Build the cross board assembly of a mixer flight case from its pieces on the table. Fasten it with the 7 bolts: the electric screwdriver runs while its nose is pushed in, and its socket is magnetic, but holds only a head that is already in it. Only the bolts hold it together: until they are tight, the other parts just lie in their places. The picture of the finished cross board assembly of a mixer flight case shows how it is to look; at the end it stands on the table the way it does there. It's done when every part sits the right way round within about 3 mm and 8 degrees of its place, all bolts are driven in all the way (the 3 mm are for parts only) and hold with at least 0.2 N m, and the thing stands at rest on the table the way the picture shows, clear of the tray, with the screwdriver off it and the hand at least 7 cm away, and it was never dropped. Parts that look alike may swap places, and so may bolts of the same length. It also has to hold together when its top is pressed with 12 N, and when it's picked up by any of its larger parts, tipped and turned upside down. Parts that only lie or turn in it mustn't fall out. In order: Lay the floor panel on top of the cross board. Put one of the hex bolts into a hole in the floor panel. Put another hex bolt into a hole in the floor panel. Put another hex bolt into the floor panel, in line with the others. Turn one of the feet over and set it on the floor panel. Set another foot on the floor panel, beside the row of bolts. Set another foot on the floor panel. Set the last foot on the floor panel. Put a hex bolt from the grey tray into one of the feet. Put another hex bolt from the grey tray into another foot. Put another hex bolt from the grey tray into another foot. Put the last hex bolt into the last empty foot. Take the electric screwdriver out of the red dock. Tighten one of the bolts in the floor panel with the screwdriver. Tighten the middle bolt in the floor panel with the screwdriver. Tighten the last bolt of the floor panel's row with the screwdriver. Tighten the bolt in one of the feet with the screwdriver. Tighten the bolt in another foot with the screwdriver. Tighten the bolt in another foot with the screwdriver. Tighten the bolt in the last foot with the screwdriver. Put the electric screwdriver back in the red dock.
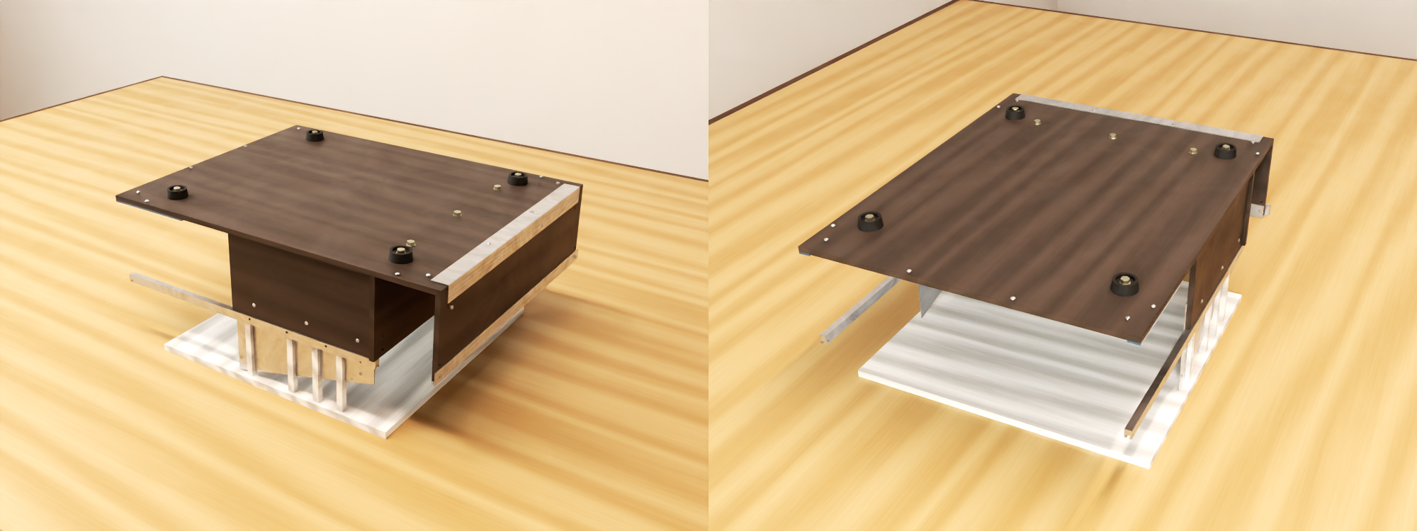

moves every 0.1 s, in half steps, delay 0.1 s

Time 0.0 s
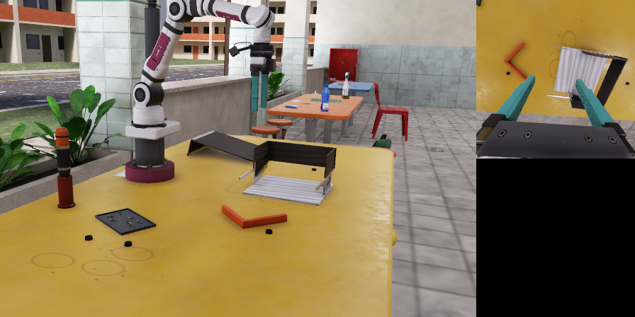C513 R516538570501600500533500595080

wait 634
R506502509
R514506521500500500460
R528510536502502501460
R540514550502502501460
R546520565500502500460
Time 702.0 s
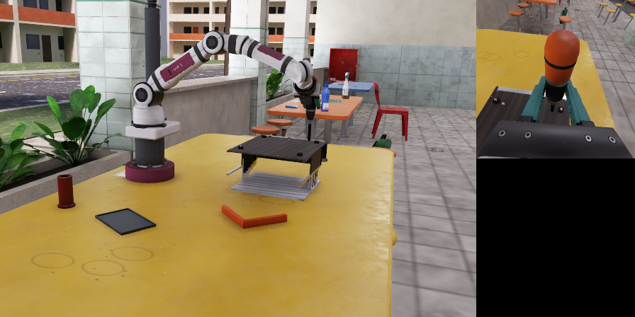C513 R564541628529549582594499467034

hold
hold
hold
hold
hold
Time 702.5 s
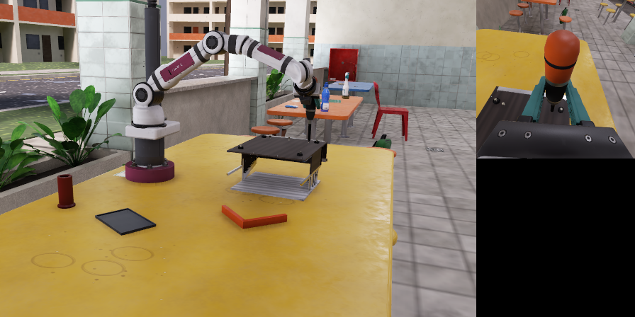C513 R564541628529549582594499467034

hold
hold
hold
hold
hold
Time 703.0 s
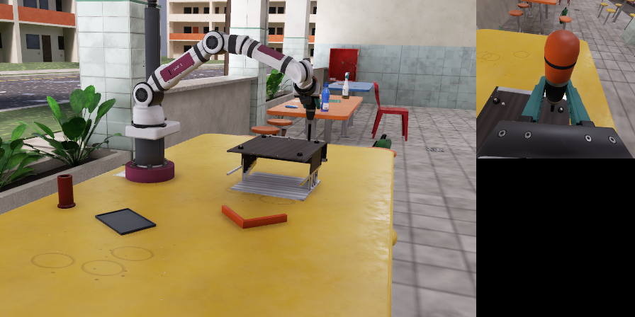C513 R564541628529549582594499467034

hold
hold
hold
hold
hold
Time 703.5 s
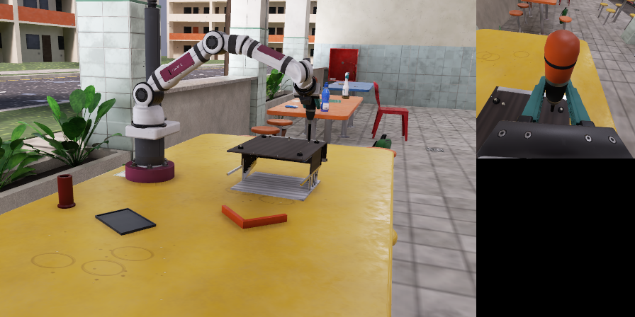C513 R564541628529549582594499467034

hold
hold
hold
hold
hold
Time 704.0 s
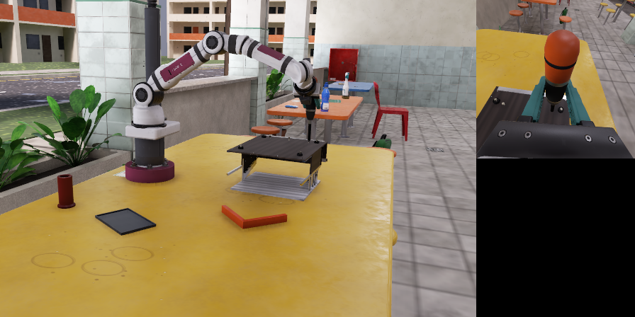C513 R564541628529549582594499467034

hold
hold
hold
hold
hold
hold
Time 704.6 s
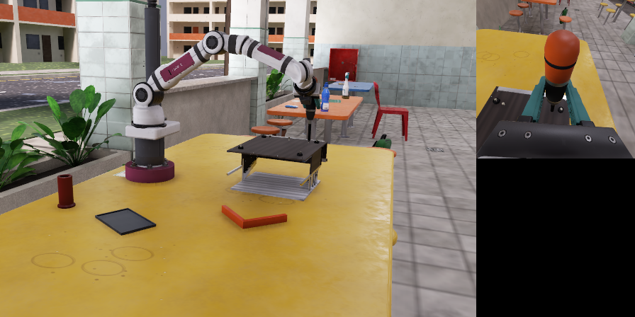C513 R564541628529549582594499467034

hold
hold
hold
hold
hold
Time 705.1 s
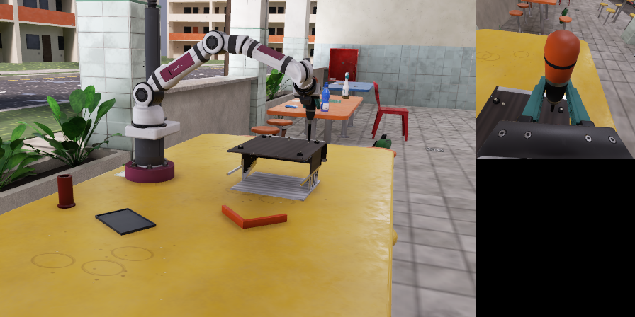C513 R564541628529549582594499467034

hold
hold
hold
hold
hold
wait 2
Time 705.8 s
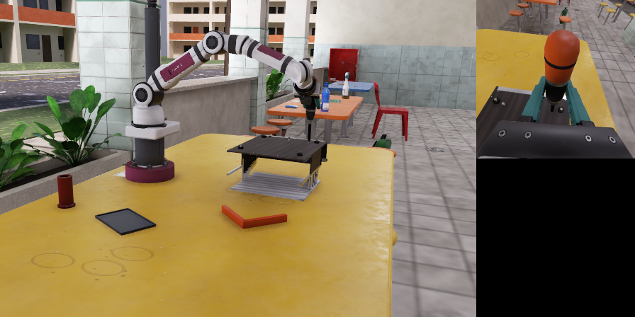C513 R564541628529549582594499467034

hold
hold
hold
hold
hold
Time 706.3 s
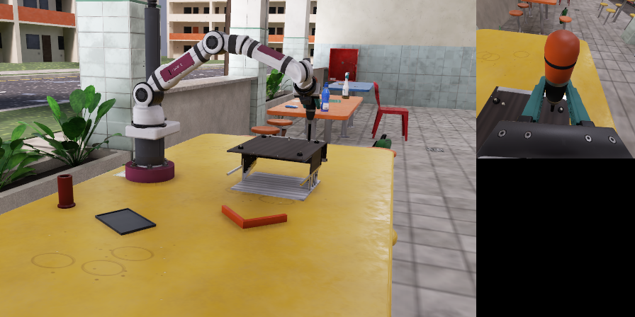C513 R564541628529549582594499467034

hold
hold
hold
hold
hold
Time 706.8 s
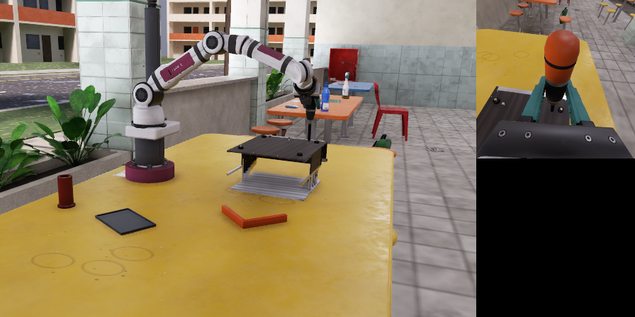C513 R564541628529549582594499467034

hold
hold
hold
hold
hold
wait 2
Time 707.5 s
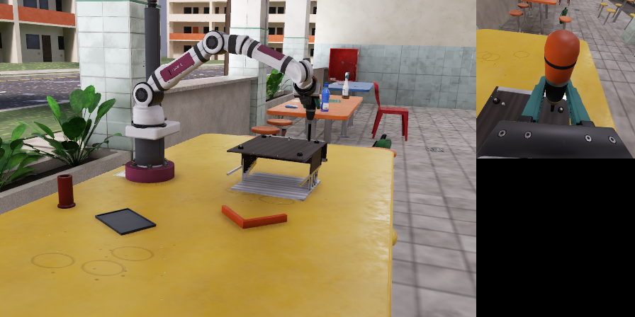C513 R564541628529549582594499467034

hold
hold
hold
hold
hold
hold
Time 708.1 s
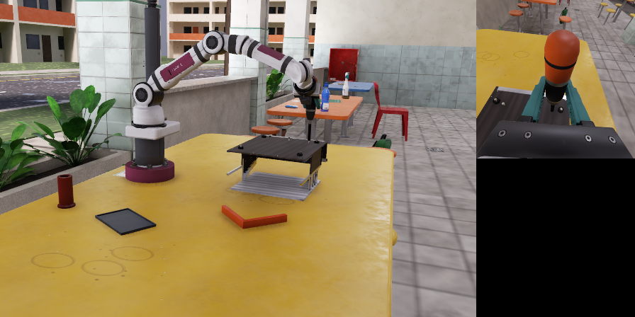C513 R564541628529549582594499467034

hold
hold
hold
hold
hold
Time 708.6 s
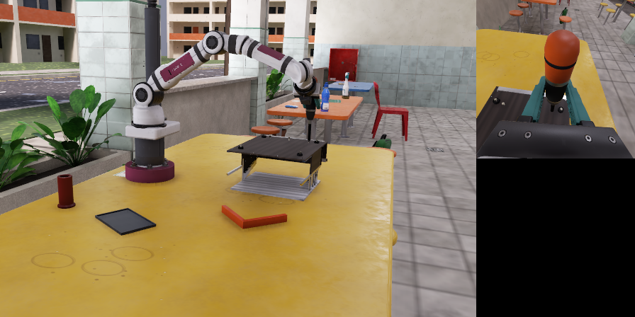C513 R564541628529549582594499467034

hold
hold
hold
hold
hold
hold
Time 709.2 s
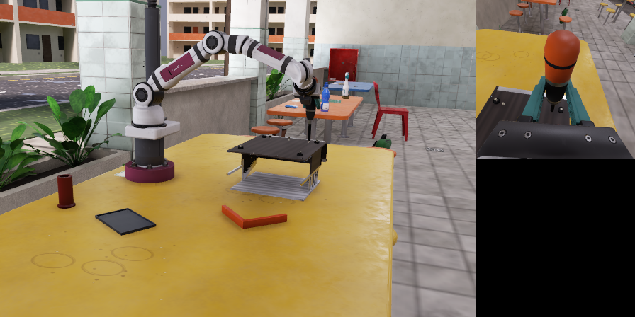C513 R564541628529549582594499467034

hold
hold
hold
hold
hold
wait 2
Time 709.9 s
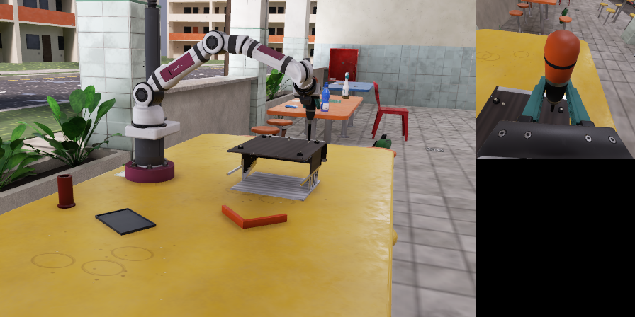C513 R564541628529549582594499467034

hold
hold
hold
hold
hold
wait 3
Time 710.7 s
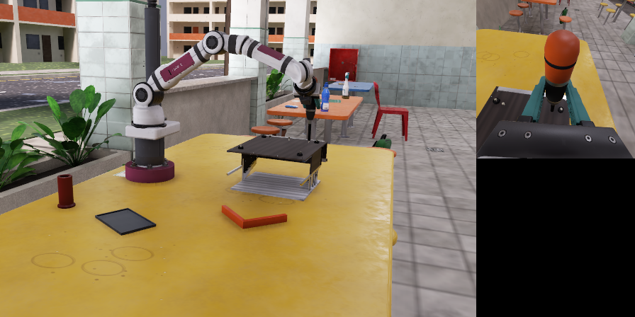C513 R564541628529549582594499467034

hold
hold
hold
hold
hold
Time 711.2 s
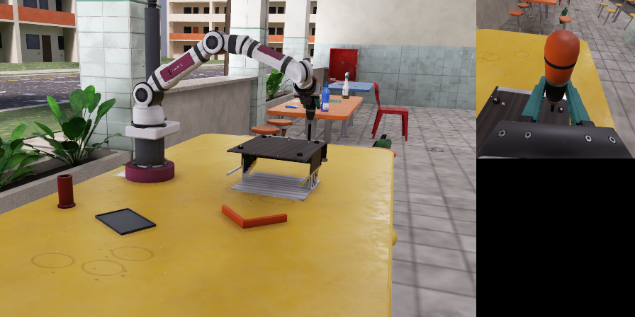C513 R564541628529549582594499467034

hold
hold
hold
hold
hold
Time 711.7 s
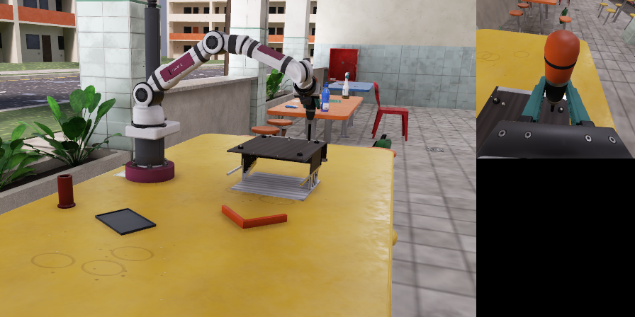C513 R564541628529549582594499467034

hold
hold
hold
hold
hold
hold
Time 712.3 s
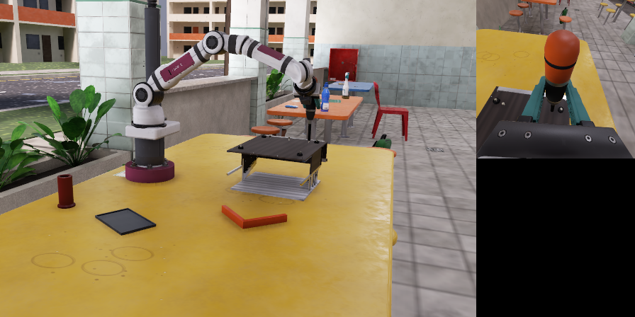C513 R564541628529549582594499467034

hold
hold
hold
hold
hold
